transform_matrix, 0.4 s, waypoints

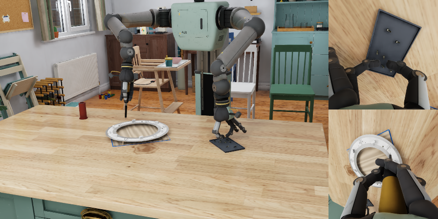R 624 -111 152, 28 10 -96, -82 -49 -29, 21, tips 0 -3 143, 23 -8 141, 0 36 147, -23 -9 141. L 586 427 26, 2 10 -99, 94 -33 -1, 12, tips 0 16 128, 23 -102 129, 0 -14 131, -23 -100 132. Base. Camera 1987 1095 622, -78 -56 -28, -57 82 -4
right matrix: 0.497 -0.823 0.275 0.624 -0.866 -0.490 0.101 -0.111 0.052 -0.288 -0.956 0.152; gripper: 0.021; thumb: 0.000 -0.003 0.143; index: 0.023 -0.008 0.141; middle: 0.000 0.036 0.147; ring: -0.023 -0.009 0.141
left matrix: 0.333 0.943 0.023 0.586 0.937 -0.334 0.103 0.427 0.104 -0.012 -0.994 0.026; gripper: 0.012; thumb: 0.000 0.016 0.128; index: 0.023 -0.102 0.129; middle: 0.000 -0.014 0.131; ring: -0.023 -0.100 0.132
base: 0.000 0.000 0.000

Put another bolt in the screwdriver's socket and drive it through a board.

right matrix: 0.498 -0.821 0.279 0.628 -0.866 -0.489 0.106 -0.109 0.049 -0.295 -0.954 0.135; gripper: 0.006; thumb: 0.000 0.014 0.133; index: 0.023 -0.008 0.140; middle: 0.000 0.008 0.139
left matrix: 0.325 0.945 0.021 0.586 0.940 -0.326 0.102 0.427 0.103 -0.013 -0.995 0.006; index: 0.023 -0.103 0.130; ring: -0.023 -0.104 0.128
